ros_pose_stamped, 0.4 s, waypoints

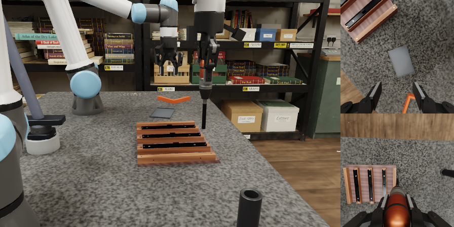R 497 -147 272, 0 0 -100, 4 -100 0, 34. L 441 364 202, 0 -1 -100, -82 57 -1, 63. Camera 337 -841 379, 9 95 -30, 100 -9 1
right_pose: {position: {x: 0.4975, y: -0.1469, z: 0.2719}, orientation: {x: 1.000, y: 0.018, z: 0.002, w: 0.000}}
right_gripper: {position: 0.0343}
left_pose: {position: {x: 0.4413, y: 0.3640, z: 0.2020}, orientation: {x: 0.462, y: -0.887, z: 0.005, w: 0.002}}
left_gripper: {position: 0.0627}

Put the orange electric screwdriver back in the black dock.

right_pose: {position: {x: 0.5098, y: -0.3014, z: 0.2917}, orientation: {x: 1.000, y: 0.009, z: -0.002, w: 0.004}}
right_gripper: {position: 0.0004}
left_pose: {position: {x: 0.4413, y: 0.3639, z: 0.2021}, orientation: {x: 0.462, y: -0.887, z: 0.005, w: 0.001}}
